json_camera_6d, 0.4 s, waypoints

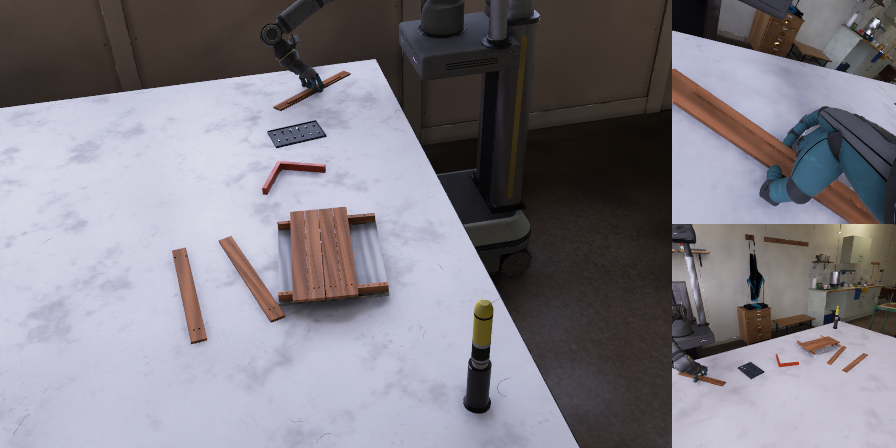R -68 -416 2329, 24 65 72, 71 38 -59, 17, tips 14 18 91, 15 58 92, 6 38 53. Base. Camera 1802, -6 -80 -59
{"arm": {"position": [-0.068, -0.416, 2.329], "rotation": [0.656, -0.655, 0.376, 0.715, 0.379, -0.588], "gripper": 0.017, "thumb": [0.014, 0.018, 0.091], "index": [0.015, 0.058, 0.092], "middle": [0.006, 0.038, 0.053]}, "base": [0.000, 0.000, 0.000]}

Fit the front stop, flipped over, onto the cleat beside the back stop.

{"arm": {"position": [-0.072, -0.467, 2.292], "rotation": [0.655, -0.655, 0.376, 0.715, 0.378, -0.588], "gripper": 0.002, "thumb": [0.015, 0.029, 0.087], "index": [0.017, 0.045, 0.086], "middle": [0.006, 0.037, 0.053]}, "base": [0.000, 0.000, 0.000]}
